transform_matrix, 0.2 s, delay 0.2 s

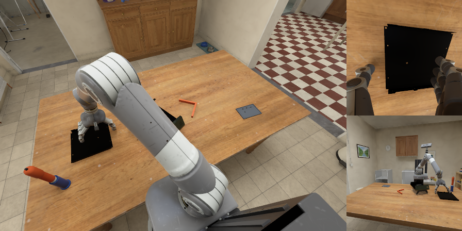R 596 334 60, 0 21 -98, -2 98 21, 149, tips 0 -87 176, 30 85 178, 0 85 178, -30 85 178. Base. Camera 8 125 775, 56 -26 -79, -42 -91 0
matrix: -1.000 -0.018 -0.001 0.596 -0.018 0.977 0.211 0.334 -0.003 0.211 -0.977 0.060; gripper: 0.149; thumb: 0.000 -0.087 0.176; index: 0.030 0.085 0.178; middle: 0.000 0.085 0.178; ring: -0.030 0.085 0.178
base: 0.000 0.000 0.000

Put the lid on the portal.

matrix: -0.984 -0.175 -0.015 0.583 -0.175 0.966 0.189 0.341 -0.019 0.188 -0.982 0.082; gripper: 0.107; thumb: 0.000 -0.059 0.182; index: 0.030 0.072 0.182; middle: 0.000 0.070 0.182; ring: -0.030 0.070 0.182
